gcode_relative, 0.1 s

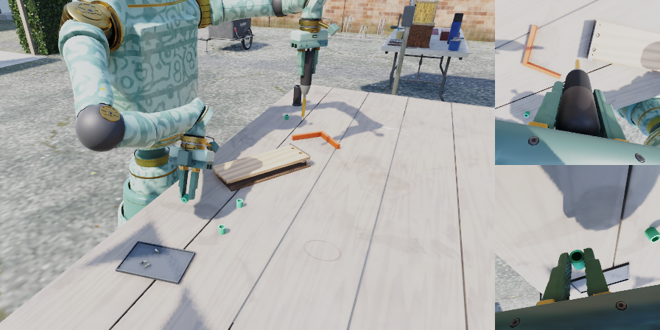R 323 -243 55, 9 -46 -89, 100 7 6, 17. L 481 227 294, 0 0 -100, -58 -82 0, 36. Base. Camera 813 -886 577, -38 79 -48, 90 44 0

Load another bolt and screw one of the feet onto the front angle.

T1 G91 G1 X1.6 Y2.5 Z1.6 A1.9 B-4.1 C-8.9 S14.8
T2 G91 G1 X1.8 Y-1.1 Z0.8 A0.0 B0.0 C0.0 S25.8
